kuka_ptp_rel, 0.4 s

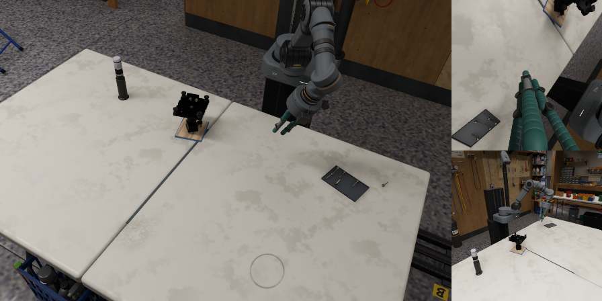R joints -23 -7 26 97 -44 89 18, 500 129 171, -9 -40 -91, -9 -91 41, 21. Torso joints 678. Base. Camera 1534 391 1098, -64 -29 -71, -45 89 4

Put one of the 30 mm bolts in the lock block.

PTP_REL {A1 -2.40, A2 -2.44, A3 5.38, A4 -3.05, A5 9.16, A6 -9.17, A7 -1.30}
GRIP(21.5)
